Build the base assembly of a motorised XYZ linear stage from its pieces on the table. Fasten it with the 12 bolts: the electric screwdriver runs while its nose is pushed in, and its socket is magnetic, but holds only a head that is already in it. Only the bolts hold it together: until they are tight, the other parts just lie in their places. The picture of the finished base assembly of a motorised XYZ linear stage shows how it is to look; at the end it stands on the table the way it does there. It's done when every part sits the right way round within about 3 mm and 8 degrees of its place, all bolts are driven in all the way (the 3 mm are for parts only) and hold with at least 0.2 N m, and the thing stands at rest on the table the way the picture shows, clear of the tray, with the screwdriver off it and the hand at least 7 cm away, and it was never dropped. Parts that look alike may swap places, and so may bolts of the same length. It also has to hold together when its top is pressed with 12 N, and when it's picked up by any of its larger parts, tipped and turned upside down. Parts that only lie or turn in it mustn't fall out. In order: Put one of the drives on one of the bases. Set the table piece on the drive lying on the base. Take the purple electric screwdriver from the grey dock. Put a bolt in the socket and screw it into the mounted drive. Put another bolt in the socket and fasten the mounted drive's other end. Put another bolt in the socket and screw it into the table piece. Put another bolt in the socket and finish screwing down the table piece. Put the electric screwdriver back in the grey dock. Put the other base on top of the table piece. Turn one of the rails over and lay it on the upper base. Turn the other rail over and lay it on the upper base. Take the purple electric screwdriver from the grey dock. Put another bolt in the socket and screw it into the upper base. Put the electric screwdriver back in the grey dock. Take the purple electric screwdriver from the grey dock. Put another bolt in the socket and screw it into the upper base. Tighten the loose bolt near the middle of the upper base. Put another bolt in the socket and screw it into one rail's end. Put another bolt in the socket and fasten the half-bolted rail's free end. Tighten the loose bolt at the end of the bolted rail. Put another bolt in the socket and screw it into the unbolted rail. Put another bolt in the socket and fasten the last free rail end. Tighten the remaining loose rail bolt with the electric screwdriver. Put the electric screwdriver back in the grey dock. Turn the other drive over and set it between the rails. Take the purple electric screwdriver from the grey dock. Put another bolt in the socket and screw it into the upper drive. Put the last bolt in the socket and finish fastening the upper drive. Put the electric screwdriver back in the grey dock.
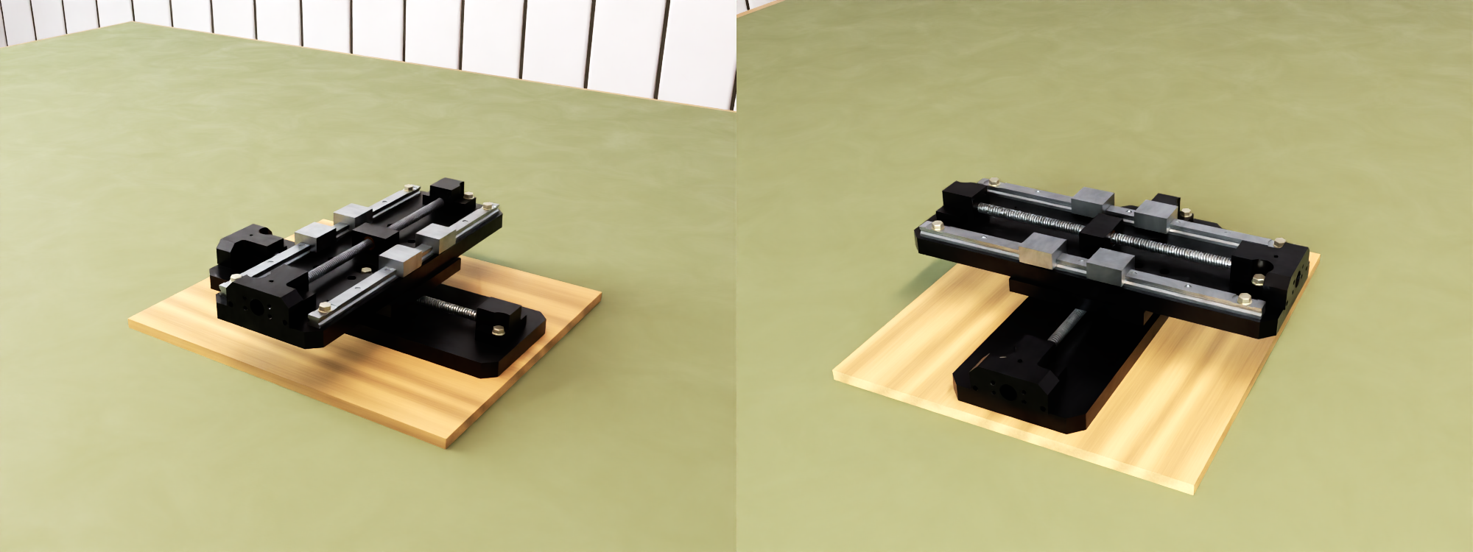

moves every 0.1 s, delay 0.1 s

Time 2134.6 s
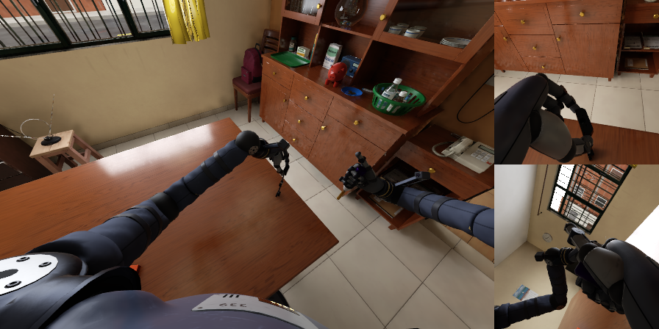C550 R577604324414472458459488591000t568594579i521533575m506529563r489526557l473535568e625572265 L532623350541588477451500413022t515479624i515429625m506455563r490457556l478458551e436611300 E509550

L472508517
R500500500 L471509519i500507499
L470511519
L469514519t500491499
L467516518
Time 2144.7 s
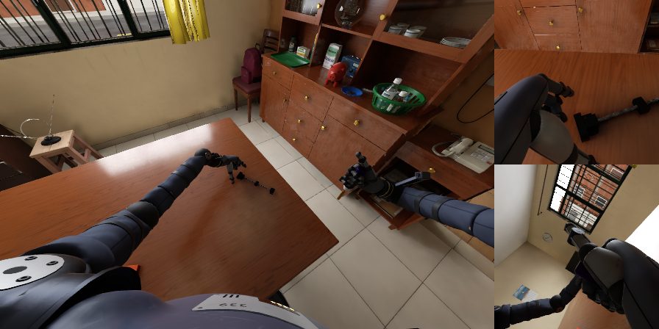C550 R577604324414472458459488591000t568594579i521533575m506529563r489526557l473535568e625572265 L487666375541588477451500413071t515513623i515396624m506456574r490459566l479461560e422613294 E509550

L499479500
L500486500
L500493499
hold
hold
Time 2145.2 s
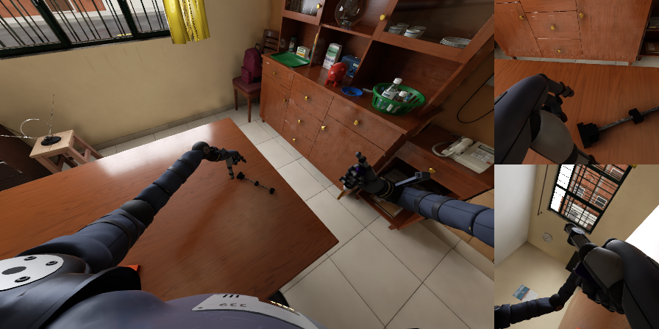C550 R577604324414472458459488591000t568594579i521533575m506529563r489526557l473535568e625572265 L487657375541589477451500413071t515513623i515396624m506456574r490459566l479461560e419611295 E509550

L500500500
hold
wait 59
R500499499 L501500500 B499500496
R505499496500501500500 L507500500500501500500 B495500484
R514499489500504500500 L520499500500504500500 B490500466
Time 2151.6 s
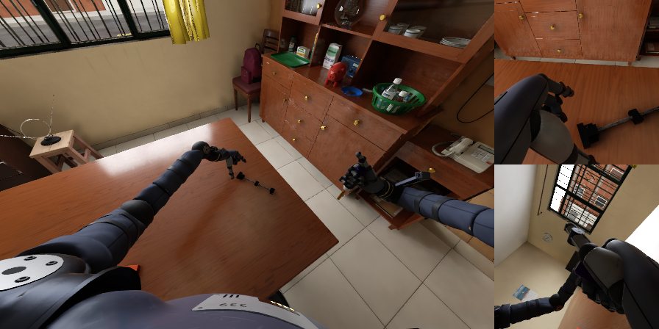C550 R577604324414472457459488591000t568594579i521533575m506529563r489526557l473535568e625572264 L487657375541588477451500413071t515513623i515396624m506456574r490459566l479461560e419611295 E509550

R523499479501506499500 L533498499500506500500 B485501450
R527499475501507499500 L540497497501507500500 B482501439
R523499478500506500500 L535498496501506500500 B480501434
R513499486500504500500 L521499499500504500500 B480501434
L507500500 B481501439
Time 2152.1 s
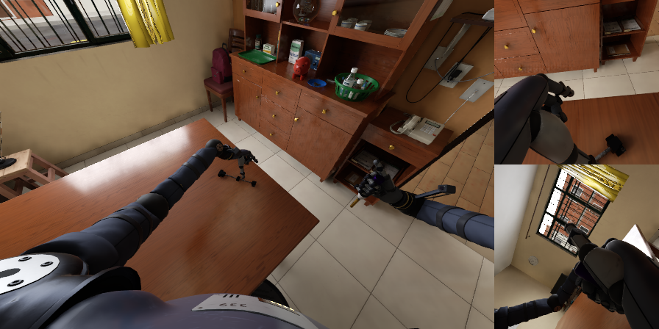C550 R587605316410472466468488594000t568594579i521533575m506529563r489527557l473535568e629570254 L502657376539588473443500418071t515512623i515396624m506456574r490459566l479461560e429610300 E509550

R494498503e498498506 L494500501500499500500 B485501450
R487499511500497500500 L482501501500497500500e485502495 B489500466
R480500519500494500500 L469501502500495500500 B494500483
R474500523500493499500 L461503501500493500500
R475497521501494499500e487502525 L464500502500494499500
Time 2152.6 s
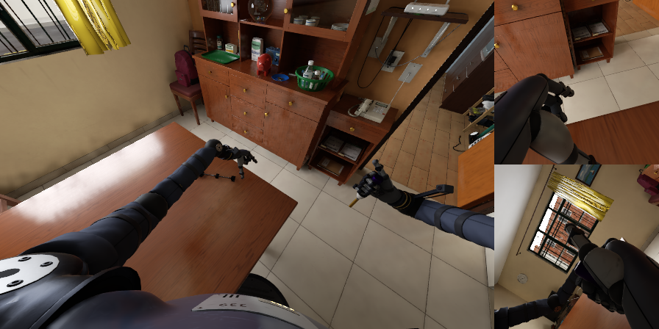C550 R584605319411472464466488593000t568594579i521533575m506529563r489527557l473535568e628570258 L498657376539589474445500417071t515512623i515396624m506456574r490459566l479461560e426610300 E509550

R483499513500495499500 L475501500500496499500
R492500505 L488499499500498500500
R498501501 L497499497
hold
hold
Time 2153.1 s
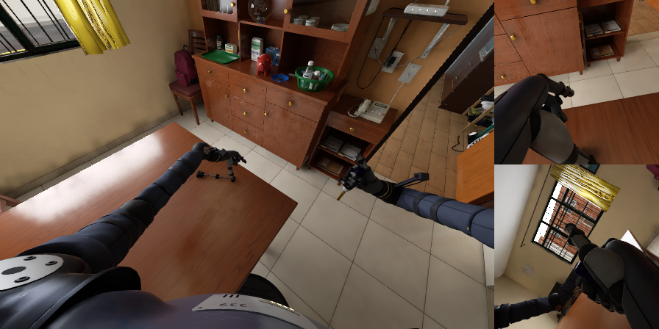C550 R577606325414472458459488591000t568594579i521533575m506529563r489527557l473535568e625573265 L487658376541588477451500413071t515512623i515396624m506456574r490459566l479461560e419611295 E509550

hold
hold
hold
hold
hold
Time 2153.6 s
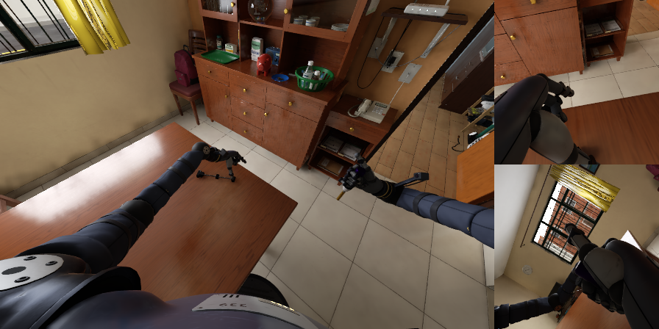C550 R577606325414472458460488591000t568594579i521533575m506529563r489527557l473535568e625573265 L487658375541588477451500413071t515512623i515396624m506456574r490459566l479461560e419611295 E509550

hold
hold
hold
hold
hold
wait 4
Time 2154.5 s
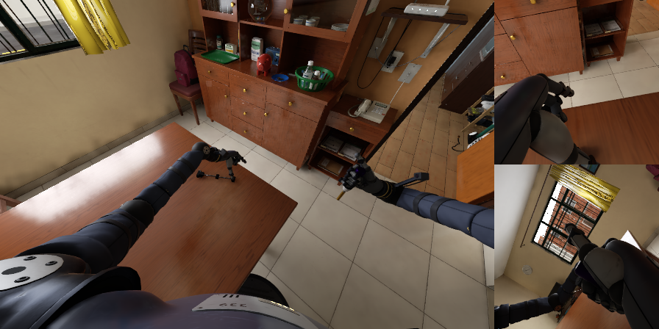C550 R577606325414472458460488591000t568594579i521533575m506529563r489527557l473535568e625573265 L487658375541588477451500413071t515512623i515396624m506456574r490459566l479461560e419611295 E509550

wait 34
Le497497502
Le490490506
Le484484510
Le483481512
Le485480512
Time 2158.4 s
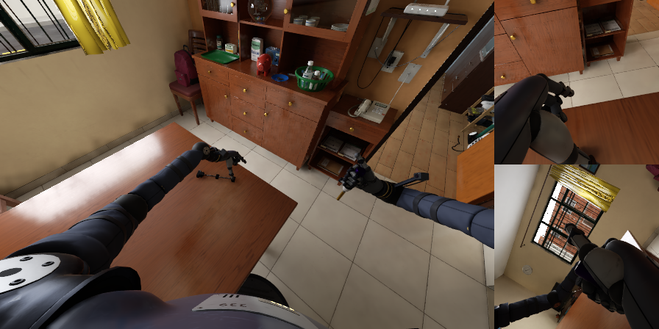C550 R577606325414472458460488591000t568594579i521533575m506529563r489527557l473535568e625573265 L487658375541588477451500413071t515512623i515396624m506456574r490459566l479461560e415607297 E509550

Le487479512
Le490479512
Le491479512
Le493479512
Le495479512
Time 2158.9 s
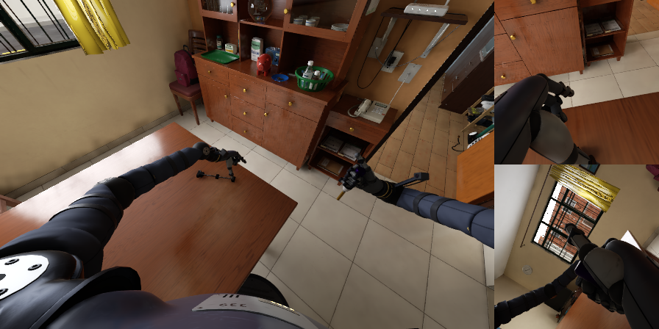C550 R577605325414472458460488591000t568594579i521533575m506529563r489527557l473535568e625572265 L487658375541588477451500413071t515512623i515396624m506456574r490459566l479461560e409596304 E509550

Le497479511
Le498480511
Le499480511
Le501480511
Le502481510
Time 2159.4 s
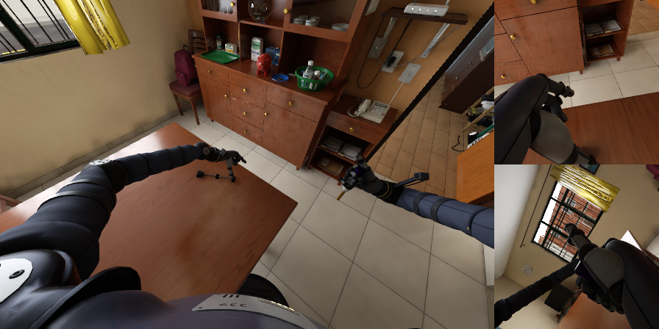C550 R577605325414472458460488591000t568594579i521533575m506529563r489527557l473535568e625573265 L487658375541588477451500413071t515512623i515396624m506456574r490459566l479461560e407585310 E509550

Le503483509
hold
hold
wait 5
Lm500500501
Li502498500m499499512
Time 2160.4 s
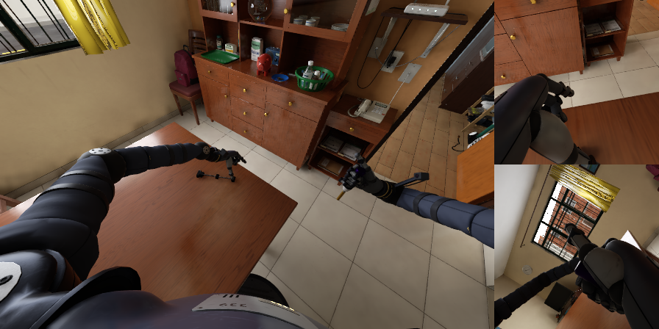C550 R577606325414472458460488591000t568594579i521533575m506529563r489527557l473535568e625573265 L487658375541588477451500413071t515512623i515396624m506456574r490459566l479461560e408579313 E509550

Li505498500m498486535
Li507499500m499463546
Li506500500m501443536
Lm502452516
Lm502473502
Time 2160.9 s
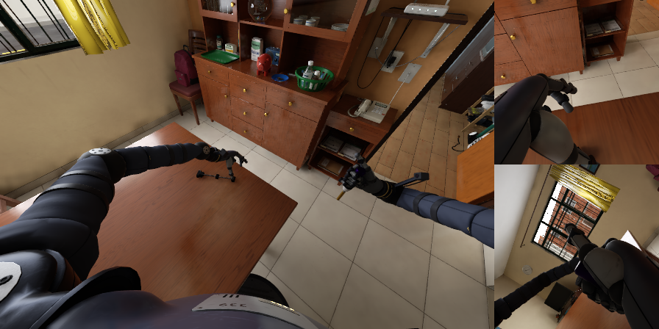C550 R577606325414472458460488591000t568594579i521533575m506529563r489527557l473535568e625573265 L487658375541588477451500413094t515513623i523395624m505411625r490459566l479461560e408579313 E509550

Lm500490499
hold
Lm500498500
hold
L499499501500498501500
L498498503500496502500
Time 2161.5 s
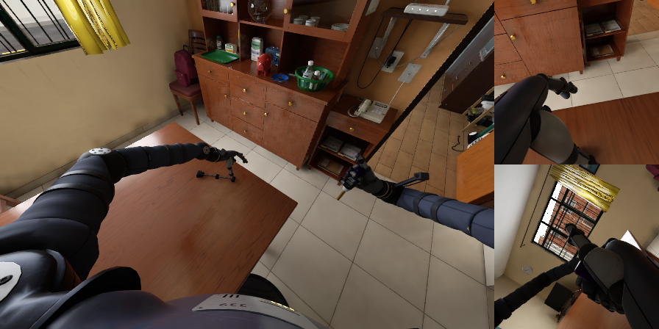C550 R577605325414472458460488591000t568594579i521533575m506529563r489527557l473535568e625573265 L487658375541588477451500413096t515512623i524395624m506394625r490459566l479461560e408579313 E509550

L498497505501494502500
L498497506501493502500
L497497506501493502500
L497496506501493503500
L497496506501493503500
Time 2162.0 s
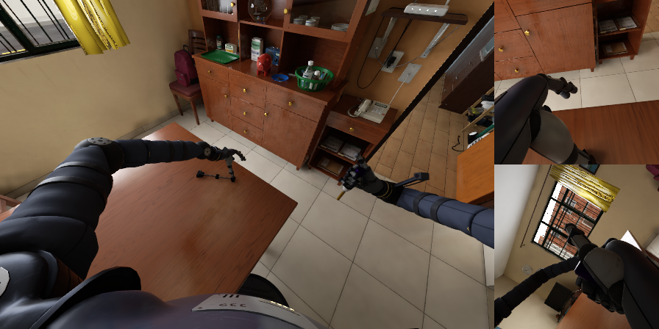C550 R577605325414472458460488591000t568594579i521533575m506529563r489527557l473535568e625573265 L486657378540590482461499408096t515512623i524395624m506394625r490459566l479461560e409572316 E509550

L497497506501493503500e515474511
L497497505500493502500e510483506
Re500500500 L497496506500491503500
L495496509501488504500
L492496511501486505500
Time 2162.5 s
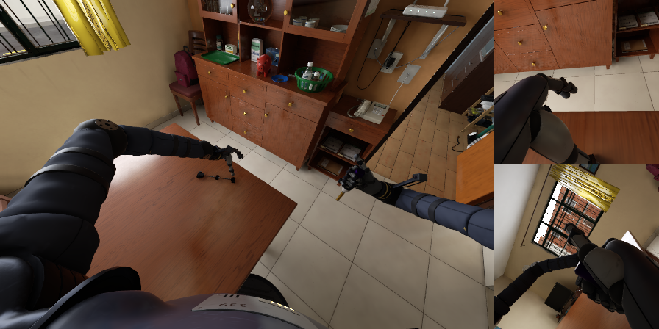C550 R577607325414472458460488591000t568594579i521533575m506529563r489527557l473535568e624573265 L484656381537592488473498404096t515512623i524395624m506394625r490459566l479461560e413564320 E509550

L493493512501486505500
L494495511501482507500
L492495512500476509500
L491495510499472510500
L491497507498472510500
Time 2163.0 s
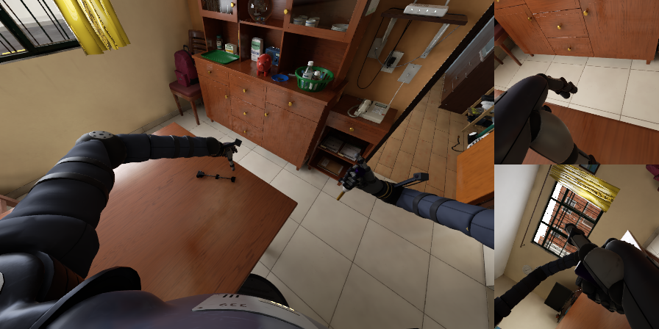C550 R577606325414472458460488591000t568594579i521533575m506529563r489527557l473535568e625573265 L480653388528596499506498400096t515512623i524395624m506394625r490459566l479461560e412570318 E509550

L492499503497472510500e526500509
L492499499496472510500
L493500495495471510500
L493501491493471510500
L493502487492472509500
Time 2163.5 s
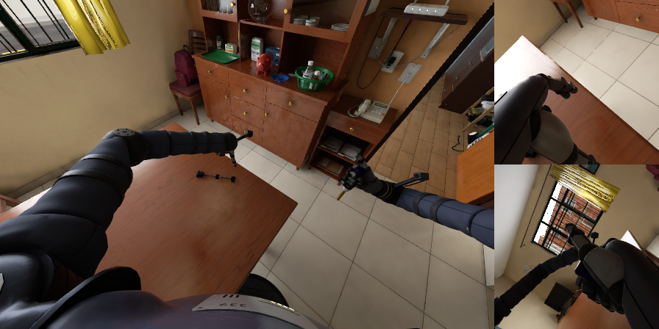C550 R577606325414472458460488591000t568594579i521533575m506529563r489527557l473535568e625573265 L474652390509600504556498417096t515512623i524395624m506394625r490459566l479461560e425571322 E509550

L493502484491472507500e530504503
L493504480490472506500
L494504478490472506500
L495506476491474505500e522506500
L496506477492477503500
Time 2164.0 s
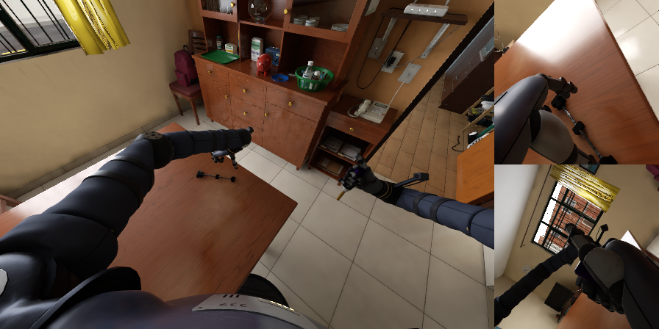C550 R577606325414472458460488591000t568594579i521533575m506529563r489527557l473535568e625573265 L470654380498599489590497457096t515512623i524395624m506394625r490459566l479461560e439575323 E509550

L496504482493483502500
L498503487495490501500
L499501494498495501500
L500500498
hold
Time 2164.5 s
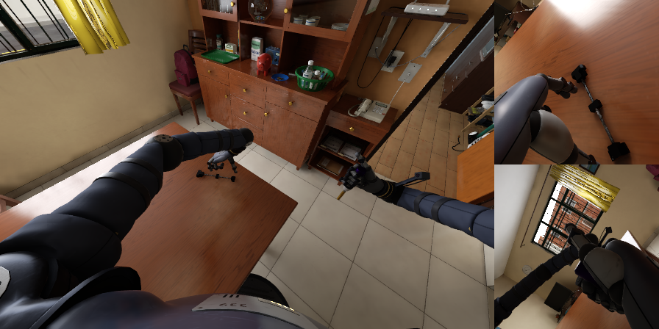C550 R577605325414472458460488591000t568594579i521533575m506529563r489527557l473535568e625572264 L469655372499598479599498483096t515512623i524395624m506394625r490459566l479461560e444576323 E509550

hold
hold
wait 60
L500508500
L501522501
L502527501
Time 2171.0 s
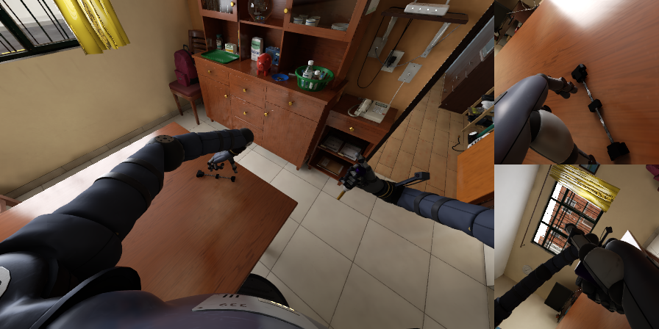C550 R577605325414472458460488591000t568594579i521533575m506529563r489527557l473535568e625572264 L469656372499598479599498483096t515512623i524395624m506394625r490459566l479461560e445577323 E509550

L502521500
L501515499
L500513499
L499511499
L500510500
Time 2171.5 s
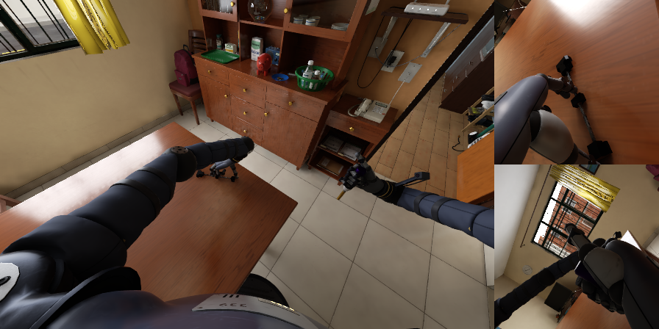C550 R577605325414472458460488591000t568594579i521533575m506529563r489527557l473535568e625572264 L470667372498598479599498483096t515512623i524395624m506394625r490459566l479461560e453584320 E509550

L500508500e509502497
hold
hold
hold
hold
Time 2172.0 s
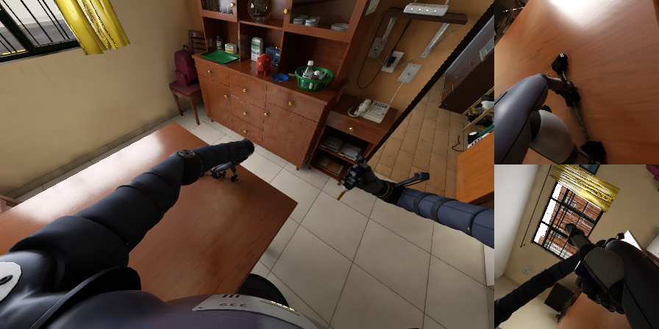C550 R577605325414472458460488591000t568594579i521533575m506529563r489527557l473535568e625573265 L470670372498598479599499483096t515512623i524393624m506393625r490459566l479461560e456585319 E509550

hold
Lm501501501
hold
Li500503501m501502501
Li499504501
Li499505501
Li499506501
Li499508502
Li499511503
Ri500500495r500502496l500500498 Lt500496501i499512504m501505500
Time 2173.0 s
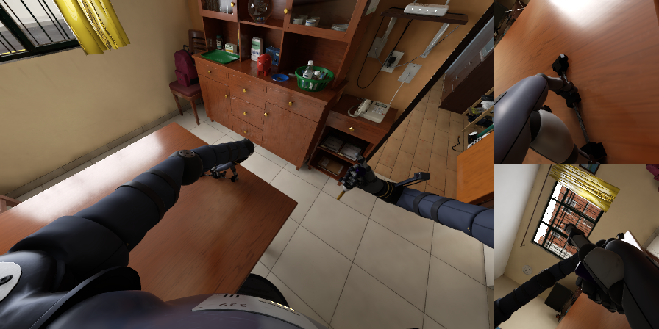C550 R577605325414472458460488591000t568594579i521533574m506528562r489526556l473536566e625573265 L470670372497598480599499483096t515512623i524396624m506394626r490459566l479461560e456585319 E509550

Lt500497501i499514504
Lt500495502m501502500
Li500503501m500505500
Rr500502496l500500498 Lt500486503i500503501m500503500
Lt501474504i500509502m500509500r500500497l500500498
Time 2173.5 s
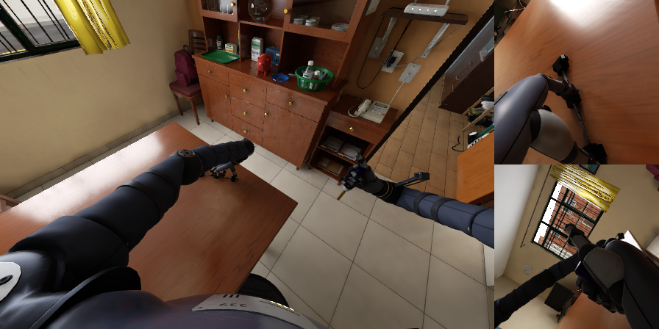C550 R577605325414472458460488591000t568594579i521533574m506528562r489526556l473535565e625573265 L470670373497598480599499483096t515512623i524397625m506398625r490459566l479461560e456585319 E509550

Lt501464503i499518504m500515501
Lt501464502i499521504m500518500r500500497l501500497
Li499522504r500500497
Rr500502496 Lm500519500l501499497
Lr500500497
Lr500500497l500500498
Ll500500498
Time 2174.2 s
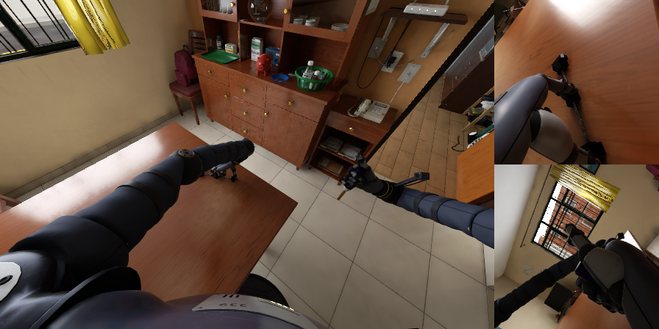C550 R577605325414472458460488591000t568594579i521533574m506528561r489526555l473535564e625573265 L470670373498598480599499483096t515508624i524396625m506398625r490459561l480460555e456585319 E509550

Lr500499497l500500498
Ll500499498
hold
Lr499499499l500499499
L500502499
L500498499r499499499
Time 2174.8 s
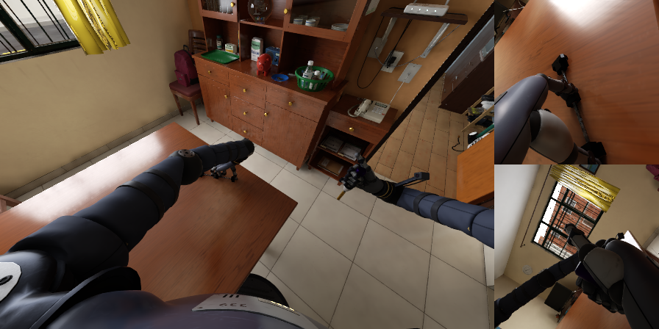C550 R577605325414472458460488591000t568594579i521533574m506528561r489526555l473535564e625573265 L470670373498598480599499483096t515508624i524397625m506398625r490458557l479459552e456585319 E509550

L500493498r500499499l500499499
L500485499t501466502i498521504
L500480500
L499482500i498519503
L499489500m501517500
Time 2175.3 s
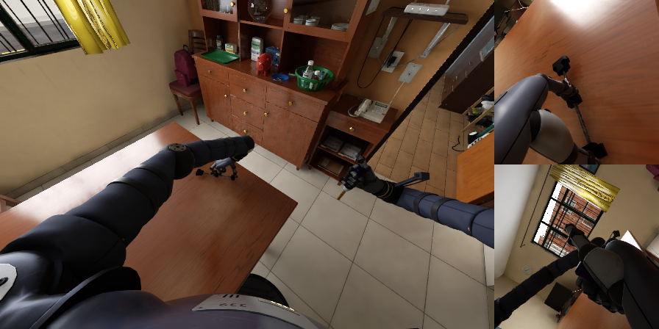C550 R577605325414472458460488591000t568594579i521533574m506528561r489526555l473535564e625572265 L470663372499598479599498483095t515508624i523398626m506398625r490457556l478458551e451581321 E509550

L500494500
L500498500
hold
hold
hold
hold
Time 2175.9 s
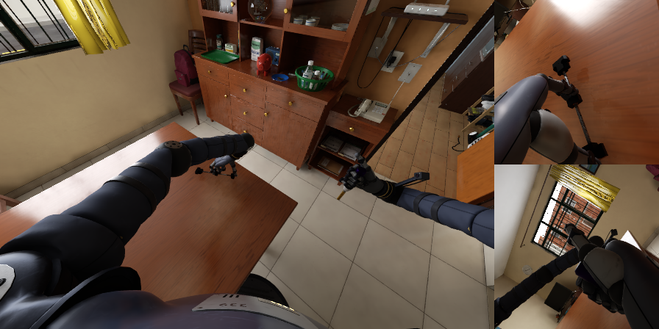C550 R577605325414472458460488591000t568594579i521533574m506528561r489526555l473535564e625572264 L470661372499598479599498483094t515508624i523398626m507398625r490457556l478458551e449580321 E509550

Lm500517500
hold
hold
hold
hold
Li499519503
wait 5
L499507500
L499516500
L500518500m499518500
L500514500t501467502
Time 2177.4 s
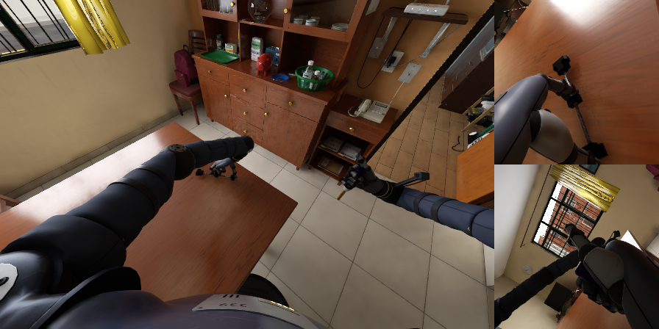C550 R577605325414472458460488591000t568594579i521533574m506528561r489526555l473535564e625572265 L470666372499598479599498483094t515508624i524399626m507398625r490457556l478458551e451582320 E509550

L500508500
hold
hold
Lm500517500
hold
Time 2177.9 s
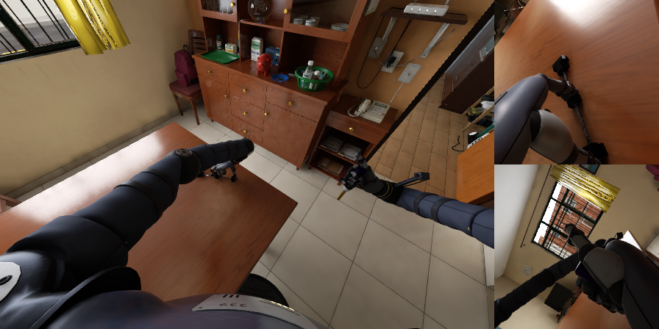C550 R577605325414472458460488591000t568594579i521533574m506528561r489526555l473535564e625573265 L470669372498598479599498483095t515508624i523399626m506399625r490457556l478458551e454584319 E509550

hold
Lt502470503i499517503m500515501
Lt501487503i500507502m500507501
Lt500501500i500499500m500499500
Lt500501500i500499500m500498500
hold
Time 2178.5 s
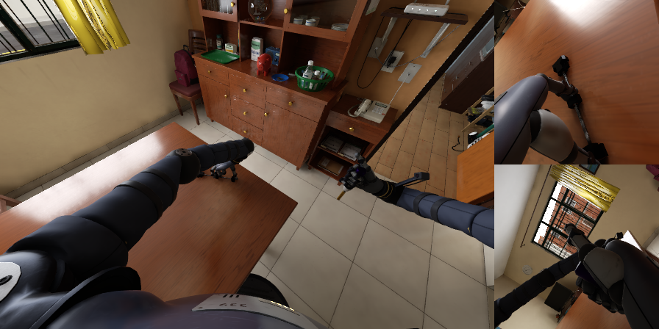C550 R577605325414472458460488591000t568594579i521533574m506528561r489526555l473535564e625573265 L470669372498598479599498483096t514511623i523397625m506398626r490457556l478458551e454584319 E509550

Lt501500500i500499500m500498500
Lt501502500i500498500m500497500
hold
hold
L500497500
L500492501
